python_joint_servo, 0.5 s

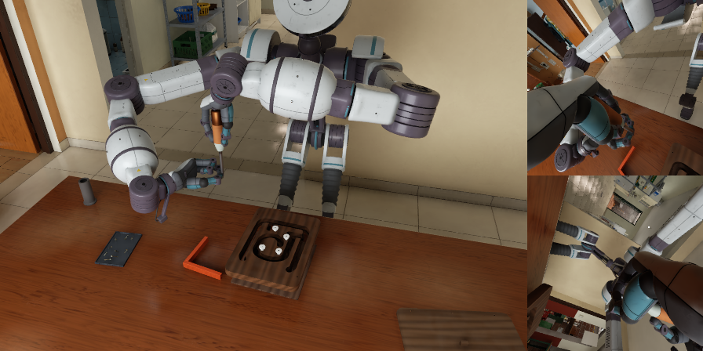R joints 110 58 -97 96 -11 107 -10, 523 -186 240, -34 94 -4, -94 -34 10, 0, tips 26 51 134, 28 65 135, 9 55 83. L joints 129 17 -82 102 -57 72 139, 522 -188 365, 3 3 -100, 59 81 4, 24, tips 21 -37 153, 33 -81 154, 9 -82 154. Torso joints 399. Base. Camera 1540 242 971, -79 -23 -56, -27 96 -2
right.servo_j([1.911, 1.008, -1.698, 1.677, -0.189, 1.863, -0.174])
right.gripper.move(0.000)
right.move_thumb(0.026, 0.051, 0.134)
right.move_index(0.028, 0.065, 0.135)
right.move_middle(0.009, 0.055, 0.083)
left.servo_j([2.258, 0.300, -1.429, 1.789, -0.998, 1.249, 2.423])
left.gripper.move(0.024)
left.move_thumb(0.021, -0.037, 0.153)
left.move_index(0.033, -0.081, 0.154)
left.move_middle(0.009, -0.082, 0.154)
torso.move(0.399)
base.move(0.000, 0.000, 0.000)

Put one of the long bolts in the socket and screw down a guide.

right.servo_j([1.914, 1.009, -1.697, 1.680, -0.188, 1.862, -0.171])
right.move_thumb(0.025, 0.053, 0.131)
right.move_index(0.029, 0.064, 0.134)
right.move_middle(0.009, 0.055, 0.082)
left.servo_j([2.273, 0.296, -1.417, 1.778, -0.982, 1.265, 2.427])
left.gripper.move(0.010)
left.move_thumb(0.024, -0.062, 0.145)
left.move_index(0.031, -0.069, 0.151)
left.move_middle(0.008, -0.070, 0.150)
base.move(0.000, 0.000, -0.001)
